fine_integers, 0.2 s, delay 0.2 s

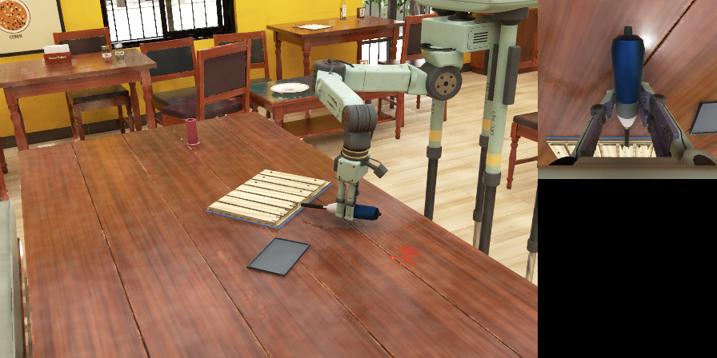R 706 253 43, 6 -8 -99, 82 57 1, 37. Base. Camera 1398 1373 690, -36 -85 -39, -91 41 -5
70588,25289,4294,14154,27003,-637,3666,0,0,0

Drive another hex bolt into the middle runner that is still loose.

70436,24831,4310,14111,27016,-638,1977,0,2,1
